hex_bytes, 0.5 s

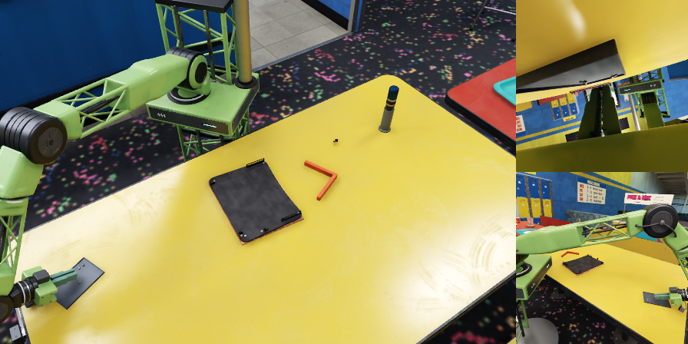R -587 1187 693, 63 45 63, -71 0 71, 5. Base. Camera 1971, -2 73 68, 100 3 0

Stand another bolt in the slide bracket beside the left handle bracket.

5738086B9800800800FEE800800800
